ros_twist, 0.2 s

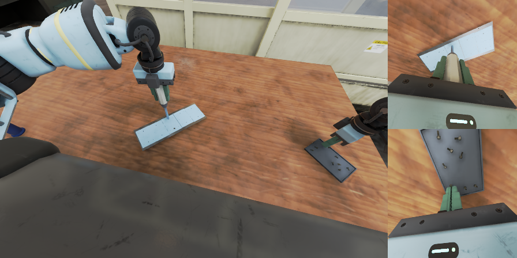R 526 -446 787, 0 0 -100, -62 78 0, 2. L 512 207 905, 0 0 -100, 16 -99 0, 30. Base. Camera 197 15 1247, 51 12 -85, 22 -97 0

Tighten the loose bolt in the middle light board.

right_twist: {linear: {x: 0.000, y: 0.000, z: 0.000}, angular: {x: 0.00, y: 0.00, z: 0.00}}
right_gripper: {position: 0.000}
left_twist: {linear: {x: 0.000, y: 0.000, z: -0.042}, angular: {x: 0.00, y: 0.00, z: 0.00}}
left_gripper: {position: 0.014}
cmd_vel: {linear: {x: 0.000, y: 0.000}, angular: {z: 0.00}}
